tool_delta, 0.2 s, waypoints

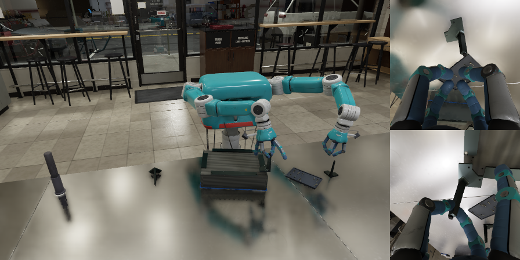R 309 603 939, 21 95 -24, 77 -1 64, 3, tips 0 -9 121, 75 0 122, 0 7 120, -76 0 122. L 634 663 1040, -16 99 1, 72 13 -68, 15, tips 0 16 120, 13 0 119, 0 -12 118, -13 0 118. Base. Camera 793, -1 45 89, 100 3 0

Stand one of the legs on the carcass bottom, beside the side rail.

R500500500500500500497t500511493i501500500m500485491r500500500 L504518501488507480520t500508503i511500505m500488505r489500505 B500500500
